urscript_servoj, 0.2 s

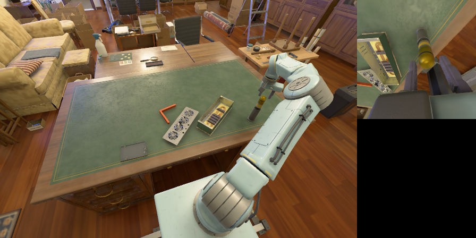R joints 67 61 45 59 -66 87 -7, 496 -503 972, 0 0 -100, -73 -68 0, 42. Torso joints 541. Base. Camera 14 162 1525, 62 -20 -76, -30 -95 0
servoj([1.1765, 1.0633, 0.7821, 1.0255, -1.1446, 1.5234, -0.1226])
rq_move(108)
set_torso([0.541])
set_base([0.000, 0.000, 0.0000])

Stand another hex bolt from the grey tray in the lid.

servoj([1.1714, 1.0276, 0.7767, 1.0300, -1.1335, 1.5573, -0.1383])
set_base([0.000, 0.000, -0.0003])
